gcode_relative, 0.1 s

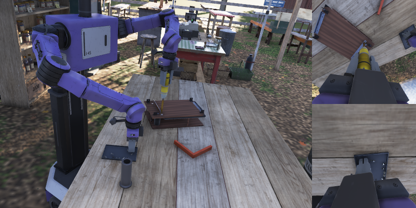R 511 -174 15, 0 0 -100, 60 -80 0, 2. L 495 105 259, 0 -1 -100, -25 -97 1, 34. Base. Camera 1014 -883 685, -44 78 -45, 84 53 10

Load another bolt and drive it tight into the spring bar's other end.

T1 G91 G1 X-0.2 Y-0.1 Z1.1 A0.0 B0.0 C0.0 S0.0
T2 G91 G1 X0.0 Y0.0 Z0.0 A0.0 B0.0 C0.0 S0.4
